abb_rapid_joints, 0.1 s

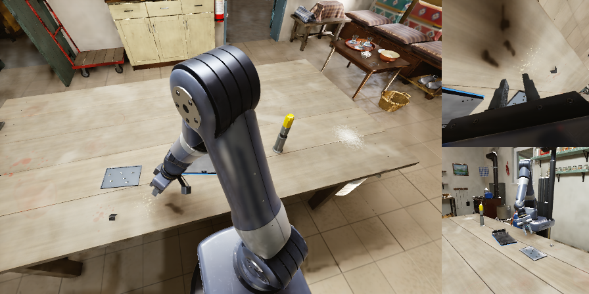R joints -29 35 112 62 29 -73, 369 280 52, 4 52 -85, -74 59 32, 30. Torso joints 430. Base. Camera 14 135 689, 60 -16 -78, -25 -97 0
MoveAbsJ [-28.7,34.8,112.1,62.1,29.4,-72.9], vmax, fine, tool0;
g_MoveTo 30.3;
Set_torso [430.0];
Set_base [0.0,0.0,0.0];

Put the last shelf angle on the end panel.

MoveAbsJ [-31.2,35.0,114.8,79.3,26.8,-94.1], vmax, fine, tool0;
g_MoveTo 31.8;
Set_base [0.1,0.2,0.0];
